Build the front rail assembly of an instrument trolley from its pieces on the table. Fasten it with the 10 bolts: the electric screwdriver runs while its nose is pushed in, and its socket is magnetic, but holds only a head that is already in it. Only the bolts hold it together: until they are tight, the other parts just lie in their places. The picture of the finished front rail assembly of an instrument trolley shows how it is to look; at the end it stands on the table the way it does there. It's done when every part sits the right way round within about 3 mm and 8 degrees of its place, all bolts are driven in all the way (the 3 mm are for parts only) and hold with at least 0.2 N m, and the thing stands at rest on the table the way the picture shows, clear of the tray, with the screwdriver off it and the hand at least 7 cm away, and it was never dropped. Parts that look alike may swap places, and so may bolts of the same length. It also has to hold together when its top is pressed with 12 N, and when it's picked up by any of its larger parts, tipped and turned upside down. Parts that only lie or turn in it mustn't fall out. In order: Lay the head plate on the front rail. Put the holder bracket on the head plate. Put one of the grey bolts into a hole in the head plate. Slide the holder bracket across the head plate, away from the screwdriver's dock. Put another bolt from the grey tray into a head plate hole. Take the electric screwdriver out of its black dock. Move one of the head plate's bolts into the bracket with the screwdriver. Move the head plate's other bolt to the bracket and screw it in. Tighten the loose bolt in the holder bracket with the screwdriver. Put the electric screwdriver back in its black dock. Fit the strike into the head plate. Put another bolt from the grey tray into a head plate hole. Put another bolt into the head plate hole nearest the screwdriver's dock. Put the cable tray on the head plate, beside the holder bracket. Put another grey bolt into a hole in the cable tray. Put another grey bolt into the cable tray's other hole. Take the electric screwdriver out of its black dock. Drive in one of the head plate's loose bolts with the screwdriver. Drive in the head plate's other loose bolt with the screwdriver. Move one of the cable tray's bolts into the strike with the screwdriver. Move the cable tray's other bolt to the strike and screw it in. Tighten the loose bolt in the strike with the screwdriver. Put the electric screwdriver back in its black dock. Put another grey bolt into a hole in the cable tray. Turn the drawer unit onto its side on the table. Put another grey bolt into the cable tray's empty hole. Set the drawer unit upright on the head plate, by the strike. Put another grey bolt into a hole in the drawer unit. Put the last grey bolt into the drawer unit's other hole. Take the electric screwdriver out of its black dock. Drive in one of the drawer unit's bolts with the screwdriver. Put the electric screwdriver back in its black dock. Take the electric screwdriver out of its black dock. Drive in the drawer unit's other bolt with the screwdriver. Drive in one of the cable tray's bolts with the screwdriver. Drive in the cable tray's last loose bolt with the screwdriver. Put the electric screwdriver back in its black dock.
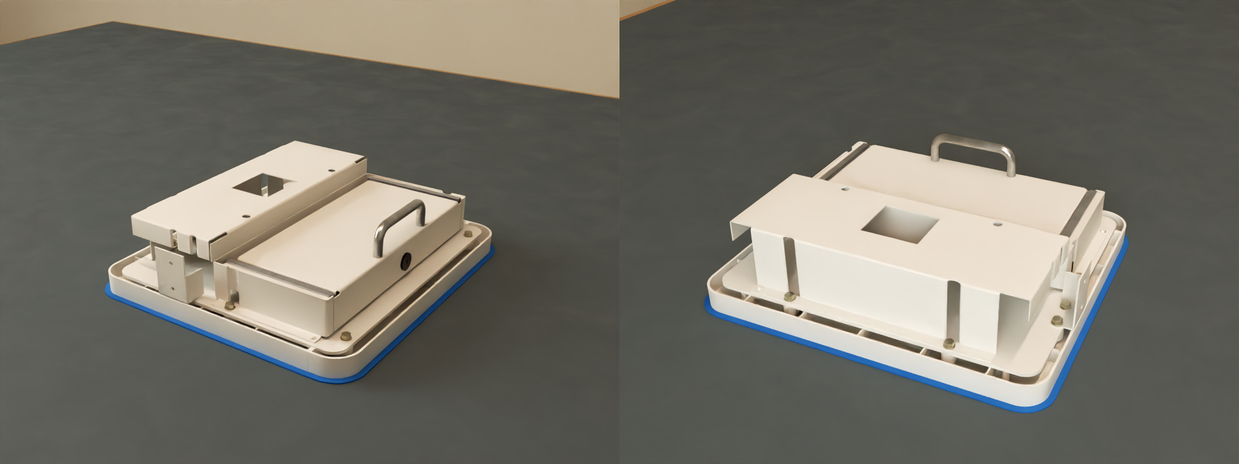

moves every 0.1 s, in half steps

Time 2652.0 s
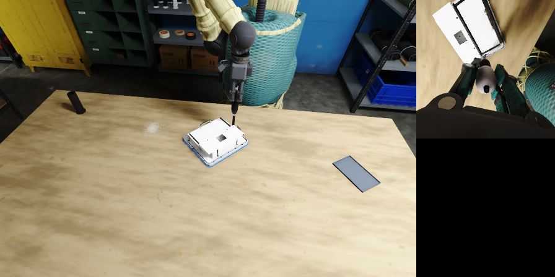C547 R531636433499600500513500599032e472529525

hold
hold
hold
hold
hold
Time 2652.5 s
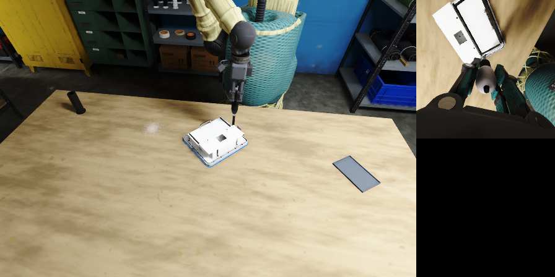C547 R531636433499600500513500599032e472529525

hold
hold
hold
hold
hold
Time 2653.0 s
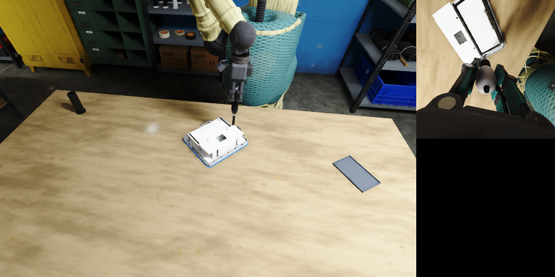C547 R531636433499600500513500599032e472529525

hold
hold
hold
hold
hold
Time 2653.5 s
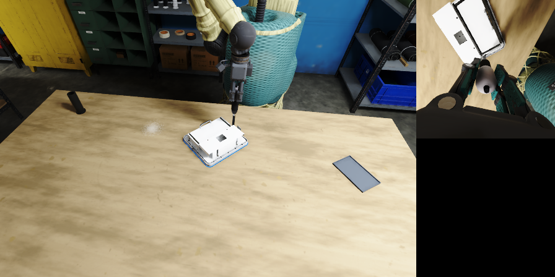C547 R531636433499600500513500599032e472529525

hold
hold
hold
hold
hold
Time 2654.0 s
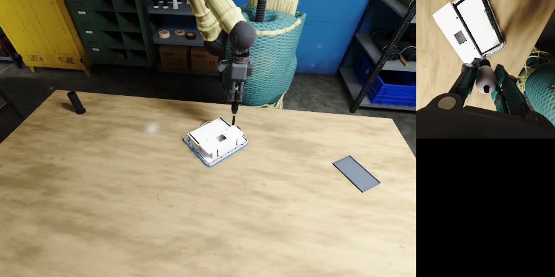C547 R531636433499600500513500599032e472529525

hold
hold
hold
hold
hold
